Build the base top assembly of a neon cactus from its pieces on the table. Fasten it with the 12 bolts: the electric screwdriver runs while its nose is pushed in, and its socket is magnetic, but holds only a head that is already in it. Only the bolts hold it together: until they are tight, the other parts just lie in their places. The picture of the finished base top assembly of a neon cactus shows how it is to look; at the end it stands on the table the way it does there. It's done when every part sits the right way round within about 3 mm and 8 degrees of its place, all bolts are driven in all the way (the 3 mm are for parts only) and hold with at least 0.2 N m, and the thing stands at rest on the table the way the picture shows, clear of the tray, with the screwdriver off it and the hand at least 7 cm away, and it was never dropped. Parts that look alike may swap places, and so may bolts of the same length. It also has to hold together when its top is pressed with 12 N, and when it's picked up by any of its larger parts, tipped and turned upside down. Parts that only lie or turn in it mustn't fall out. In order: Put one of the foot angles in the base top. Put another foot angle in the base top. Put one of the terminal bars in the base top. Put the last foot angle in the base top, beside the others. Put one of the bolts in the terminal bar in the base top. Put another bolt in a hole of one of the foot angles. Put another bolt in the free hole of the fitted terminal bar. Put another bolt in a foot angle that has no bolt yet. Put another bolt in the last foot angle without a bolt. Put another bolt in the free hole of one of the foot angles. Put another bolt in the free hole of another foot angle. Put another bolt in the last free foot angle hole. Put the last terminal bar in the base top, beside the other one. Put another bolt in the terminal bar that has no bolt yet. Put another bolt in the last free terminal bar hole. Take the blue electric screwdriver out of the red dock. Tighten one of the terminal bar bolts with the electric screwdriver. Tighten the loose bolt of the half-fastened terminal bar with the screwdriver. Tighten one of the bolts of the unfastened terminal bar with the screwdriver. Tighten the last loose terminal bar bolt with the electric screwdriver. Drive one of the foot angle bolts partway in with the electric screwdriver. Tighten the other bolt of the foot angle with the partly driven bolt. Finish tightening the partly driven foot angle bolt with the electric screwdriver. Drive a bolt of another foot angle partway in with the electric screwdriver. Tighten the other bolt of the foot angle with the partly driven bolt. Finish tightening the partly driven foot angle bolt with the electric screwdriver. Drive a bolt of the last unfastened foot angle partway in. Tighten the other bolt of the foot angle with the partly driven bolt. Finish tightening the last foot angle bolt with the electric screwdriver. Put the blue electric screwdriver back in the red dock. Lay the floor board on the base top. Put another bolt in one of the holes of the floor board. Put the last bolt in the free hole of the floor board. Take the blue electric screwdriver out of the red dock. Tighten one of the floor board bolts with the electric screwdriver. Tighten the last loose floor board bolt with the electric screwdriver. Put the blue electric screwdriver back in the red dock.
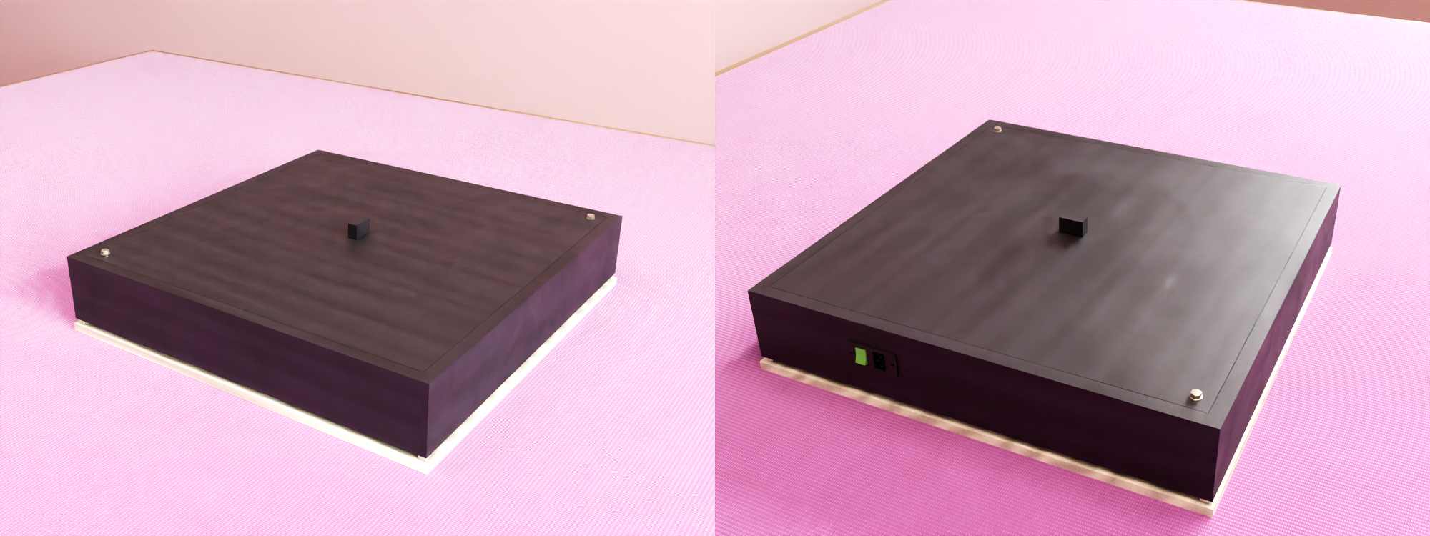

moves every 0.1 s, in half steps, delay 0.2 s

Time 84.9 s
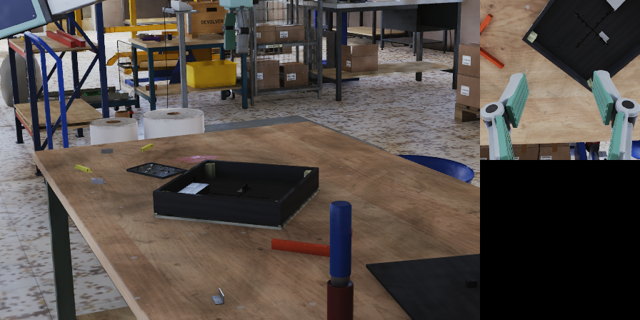C514 R497548685498600500463499593059e475498688

R489538361
R488542362497502505500
R489544365
R489548365497502505500
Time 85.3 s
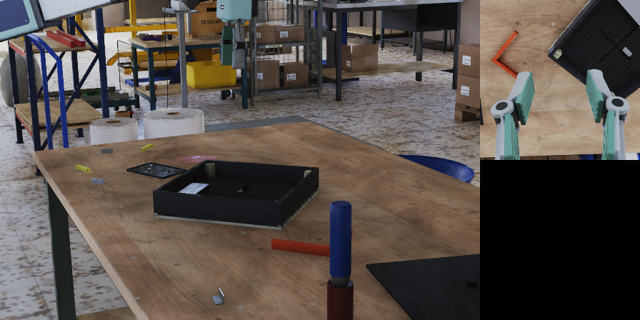C514 R495553663495600499463499593052e475502670

R490552368
R489558370497500505503
R490560372497500505500
R490566372
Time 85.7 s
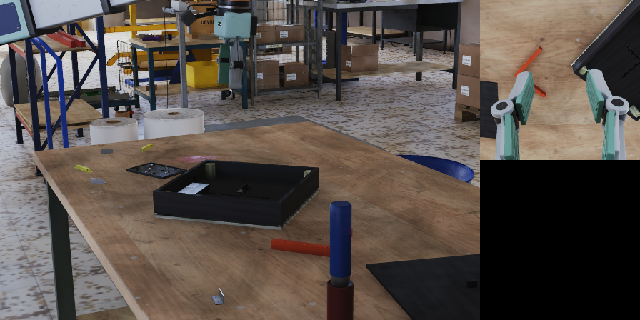C514 R493560643493600498464499593052e475508652

R491568373498502503500
R489570374498502503503
R487572378497502505503
R487576380497500505495
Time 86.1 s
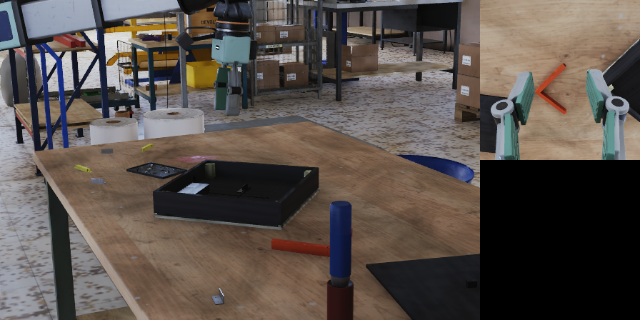C514 R492570623490599497464499593052e475517636

R487580385
R491584389498500503500
R494588393498500503505
R494594400498502503500
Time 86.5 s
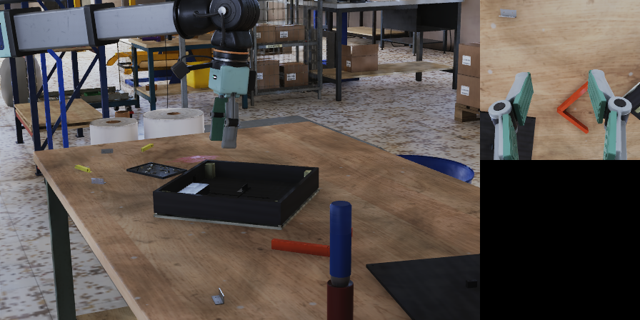C514 R490580607488599496465499594055e475527619

R494600409
R493606415498502503500
R492612424
R495622433
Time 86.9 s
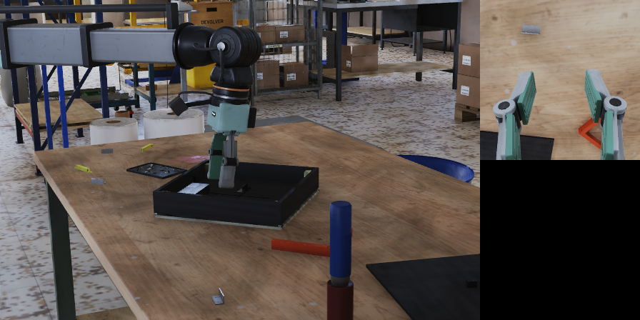C514 R489595589486599496465499594049e476539605

R497624445499500502500
R497620461
R499608474
R497586485
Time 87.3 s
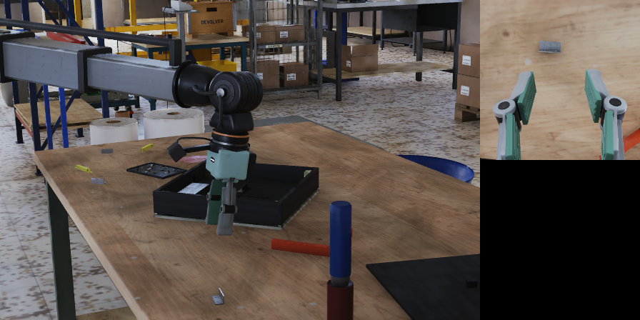C514 R488611579485599495466499594049e477555596

R499564490
R498544496
R499530497
R498520499
